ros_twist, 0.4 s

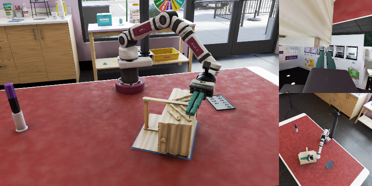R 595 122 177, 72 -62 -32, 66 75 2, 6. Camera 1202 -152 570, -88 15 -45, 18 98 -2

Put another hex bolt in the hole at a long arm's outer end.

twist: {linear: {x: 0.000, y: -0.001, z: -0.009}, angular: {x: 0.00, y: 0.00, z: 0.00}}
gripper: {position: 0.000}
